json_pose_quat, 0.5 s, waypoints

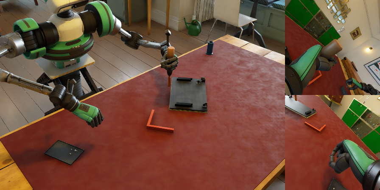R 527 -160 867, -3 21 -98, 79 60 10, 0, tips 18 38 106, 19 51 108, 7 44 70, -10 41 62, -21 40 57. L 532 242 1019, 20 -98 0, -98 -20 -1, 0, tips 14 -49 121, 23 -43 123, 5 -46 123, -9 -34 65, -21 -36 65. Base. Camera 1409 -653 1720, -62 54 -58, 66 75 0
{"right": {"position": [0.527, -0.160, 0.867], "rotation": [0.062, -0.437, -0.893, -0.088], "gripper": 0.000, "thumb": [0.018, 0.038, 0.106], "index": [0.019, 0.051, 0.108], "middle": [0.007, 0.044, 0.070], "ring": [-0.010, 0.041, 0.062], "little": [-0.021, 0.040, 0.057]}, "left": {"position": [0.532, 0.242, 1.019], "rotation": [0.446, 0.544, -0.449, 0.551], "gripper": 0.000, "thumb": [0.014, -0.049, 0.121], "index": [0.023, -0.043, 0.123], "middle": [0.005, -0.046, 0.123], "ring": [-0.009, -0.034, 0.065], "little": [-0.021, -0.036, 0.065]}, "base": [0.000, 0.000, 0.000]}

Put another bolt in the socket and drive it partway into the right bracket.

{"right": {"position": [0.544, -0.092, 0.890], "rotation": [0.160, -0.575, -0.746, -0.295], "thumb": [0.018, 0.039, 0.105], "index": [0.019, 0.050, 0.107], "middle": [0.007, 0.043, 0.071]}, "left": {"position": [0.563, 0.086, 1.120], "rotation": [0.404, 0.578, -0.408, 0.580], "thumb": [0.009, -0.063, 0.114], "index": [0.018, -0.032, 0.117], "middle": [0.005, -0.034, 0.115], "ring": [-0.009, -0.037, 0.060], "little": [-0.021, -0.039, 0.059]}}
